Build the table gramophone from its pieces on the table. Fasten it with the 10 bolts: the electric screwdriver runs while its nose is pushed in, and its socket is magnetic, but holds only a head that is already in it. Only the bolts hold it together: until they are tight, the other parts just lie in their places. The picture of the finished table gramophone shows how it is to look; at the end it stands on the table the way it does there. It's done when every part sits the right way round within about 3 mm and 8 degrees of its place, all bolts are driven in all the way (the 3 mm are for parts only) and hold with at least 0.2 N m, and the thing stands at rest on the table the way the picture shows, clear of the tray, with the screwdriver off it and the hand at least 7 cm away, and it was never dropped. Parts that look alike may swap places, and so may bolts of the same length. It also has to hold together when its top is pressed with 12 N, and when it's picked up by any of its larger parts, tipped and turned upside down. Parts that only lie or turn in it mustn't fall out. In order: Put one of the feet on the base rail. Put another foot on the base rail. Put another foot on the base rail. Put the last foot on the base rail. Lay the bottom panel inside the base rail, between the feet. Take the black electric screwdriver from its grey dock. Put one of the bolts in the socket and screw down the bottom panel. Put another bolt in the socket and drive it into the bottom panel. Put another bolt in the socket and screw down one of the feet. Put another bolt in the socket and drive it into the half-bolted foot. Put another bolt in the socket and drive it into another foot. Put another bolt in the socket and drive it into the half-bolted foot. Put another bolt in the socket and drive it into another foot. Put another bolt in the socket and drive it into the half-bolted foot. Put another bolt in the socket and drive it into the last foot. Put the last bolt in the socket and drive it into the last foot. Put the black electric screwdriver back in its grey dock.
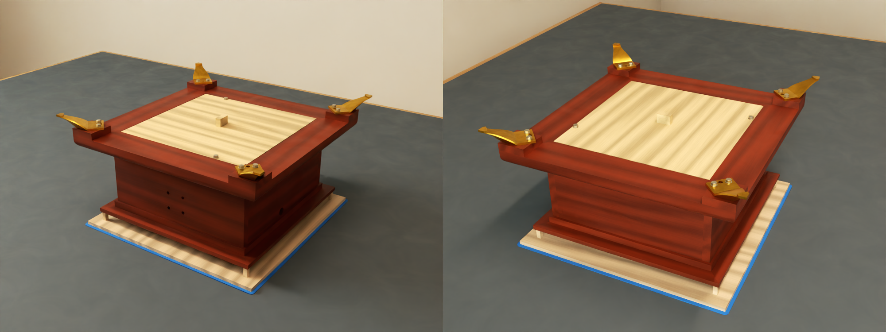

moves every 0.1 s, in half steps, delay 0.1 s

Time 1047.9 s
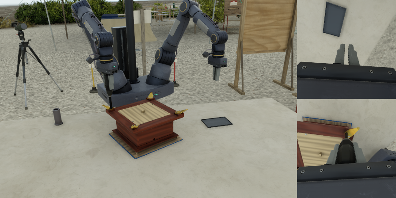C522 R449595538500600500428500570031e413505599 L594604583499600500462500592008e561510646

hold
R498508503
hold
hold
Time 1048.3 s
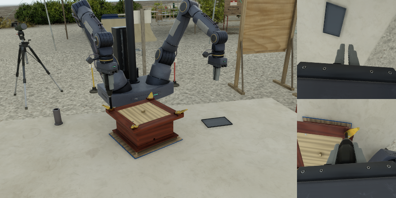C522 R449595538500600500428501570031e413505599 L594604583499600500462500592008e561510646

R499508502
hold
hold
hold
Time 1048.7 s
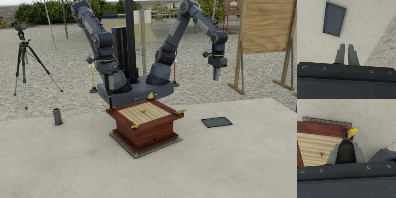C522 R449595538500600500428500570031e413505599 L594604583499600500462500592008e561510646

hold
R497508501
hold
hold
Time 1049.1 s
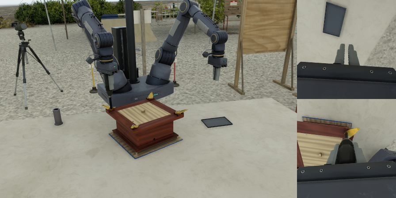C522 R449595538501600500428500570031e413505599 L594604583499600500462500592008e561510646

R499508502
hold
hold
hold
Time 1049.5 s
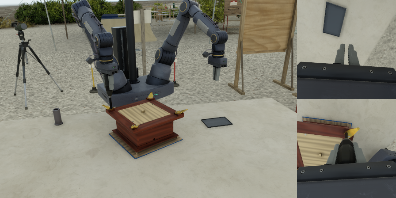C522 R449595538500600500428500570031e413505599 L594604583499600500462500592008e561510646

hold
R499508502
hold
hold
